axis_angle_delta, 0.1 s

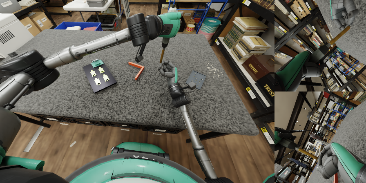R 553 -64 165, 48 84 25, 87 -50 3, 0, tips 18 40 107, 20 52 108, 7 45 63, -10 43 56, -22 42 51. L 613 -63 332, 100 0 -8, 2 98 18, 0, tips 34 -64 103, 20 -39 67, 5 -37 67, -9 -33 64, -21 -31 61. Base. Camera 137 8 509, 55 7 -83, 10 -99 -1

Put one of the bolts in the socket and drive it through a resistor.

right position: 0.0 0.0 0.0; thumb: 0.0 0.6 -0.3; index: 0.0 -0.4 -0.2; middle: 0.0 0.0 0.1; ring: 0.0 0.0 0.0; little: 0.0 0.0 0.0
left position: 0.0 0.0 0.1; rotation: -0.13 0.99 -0.09 0.2; thumb: -0.1 -0.1 -0.1; index: 0.1 -0.8 -0.9; middle: 0.0 -0.7 -0.8; ring: -0.1 -0.7 -1.2; little: 0.0 -0.8 -1.4
base: 0.0 0.0 0.0
